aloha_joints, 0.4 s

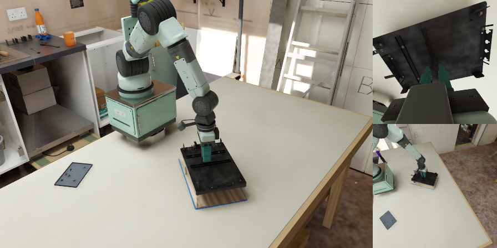R joints 21 45 17 112 -25 27 -35, 446 -87 119, 1 1 -100, 75 -66 0, 21. Camera 1074 -874 838, -59 64 -50, 75 66 -3
[0.359, 0.780, 0.288, 1.951, -0.429, 0.469, -0.610, 0.22]

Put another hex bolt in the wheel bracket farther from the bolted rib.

[0.717, 0.609, 0.428, 2.088, -0.137, 0.476, -0.598, 0.22]
